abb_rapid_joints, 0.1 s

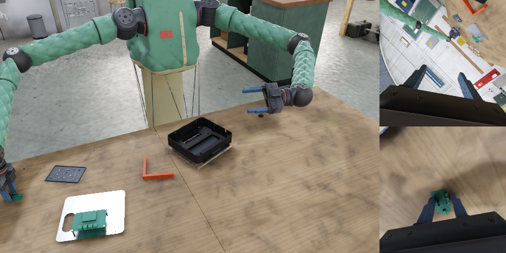R joints 47 81 -66 72 -90 70 99, 627 -902 16, 0 0 -100, -94 34 0, 39. L joints 77 37 -82 81 -10 63 118, 859 28 340, -26 -97 -1, 84 -22 -50, 77. Torso joints 675. Camera 1693 -548 913, -76 31 -57, 39 92 -2
T_ROB_R: MoveAbsJ [46.7,81.4,-65.5,71.7,-90.0,70.2,98.8], vmax, fine, tool0;
T_ROB_R: g_MoveTo 39.1;
T_ROB_L: MoveAbsJ [76.8,37.4,-81.5,80.5,-9.9,62.7,118.1], vmax, fine, tool0;
T_ROB_L: g_MoveTo 76.8;
Set_torso [675.3];

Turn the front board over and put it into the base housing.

T_ROB_R: MoveAbsJ [46.7,81.3,-65.5,71.7,-90.0,70.2,98.8], vmax, fine, tool0;
T_ROB_R: g_MoveTo 33.1;
